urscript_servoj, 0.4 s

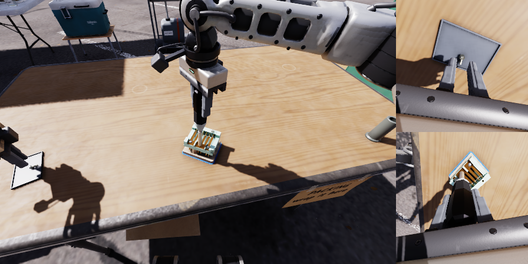R joints 94 14 -87 87 -86 94 -51, 445 -9 216, 0 0 -100, 83 55 0, 34. L joints 40 76 -51 76 82 -78 -56, 393 540 49, -1 -1 -100, 80 60 -1, 20. Torso joints 387. Base. Head 0 49. Camera 117 0 497, 66 0 -75, 0 -100 0
servoj([1.6374, 0.2508, -1.5160, 1.5184, -1.5068, 1.6476, -0.8861]) # right
rq_move(177) # right
servoj([0.6967, 1.3312, -0.8943, 1.3348, 1.4376, -1.3589, -0.9787]) # left
rq_move(209) # left
set_torso([0.387])
set_base([0.000, 0.000, 0.0000])
set_head([-0.0025, 0.8553])

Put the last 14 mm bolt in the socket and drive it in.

servoj([1.6304, 0.2485, -1.5232, 1.5183, -1.5146, 1.6426, -0.8846]) # right
rq_move(255) # right
servoj([0.6977, 1.3301, -0.8942, 1.3335, 1.4369, -1.3602, -0.9790]) # left
set_base([0.000, 0.000, 0.0003])
